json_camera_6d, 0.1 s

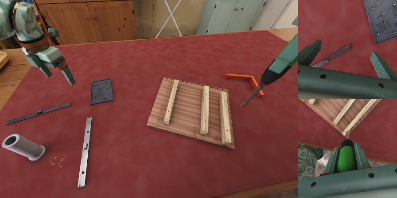R 263 -73 251, 0 64 77, 80 -46 39, 30. L -345 -84 497, 0 64 77, 93 29 -24, 110. Base. Head -8 50. Camera 1203, 0 -64 -77
{"right": {"position": [0.263, -0.073, 0.251], "rotation": [-0.606, -0.609, 0.511, 0.795, -0.463, 0.392], "gripper": 0.030}, "left": {"position": [-0.345, -0.084, 0.497], "rotation": [0.377, -0.710, 0.595, 0.926, 0.289, -0.242], "gripper": 0.110}, "base": [0.000, 0.000, 0.000], "head": [-0.134, 0.874]}

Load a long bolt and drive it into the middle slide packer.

{"right": {"position": [0.262, -0.073, 0.250], "rotation": [-0.607, -0.609, 0.511, 0.795, -0.464, 0.391], "gripper": 0.020}, "left": {"position": [-0.346, -0.084, 0.496], "rotation": [0.376, -0.711, 0.594, 0.927, 0.288, -0.242], "gripper": 0.110}, "base": [0.004, -0.013, -0.096], "head": [-0.131, 0.874]}
